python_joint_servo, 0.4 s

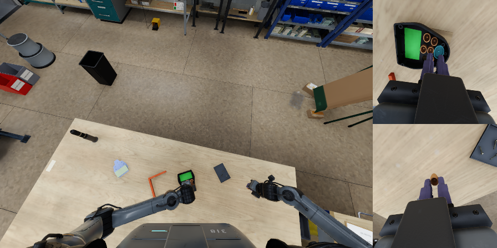R joints -45 62 -12 110 -35 -37 -61, 129 -406 91, 0 0 -100, 61 79 0, 16. L joints -4 21 -75 102 0 -77 3, 126 -14 82, 4 -5 -100, -95 -30 -3, 11. Torso joints 623. Base. Head 0 69. Camera 216 0 970, 36 0 -93, 0 -100 0
right.servo_j([-0.783, 1.079, -0.217, 1.927, -0.613, -0.643, -1.062])
right.gripper.move(0.016)
left.servo_j([-0.063, 0.358, -1.305, 1.774, -0.001, -1.351, 0.056])
left.gripper.move(0.011)
torso.move(0.623)
base.move(0.000, 0.000, 0.000)
head.move(0.001, 1.200)

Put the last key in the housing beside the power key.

right.servo_j([-0.752, 1.043, -0.240, 1.957, -0.634, -0.701, -1.029])
right.gripper.move(0.009)
left.servo_j([-0.075, 0.363, -1.270, 1.783, -0.020, -1.351, 0.042])
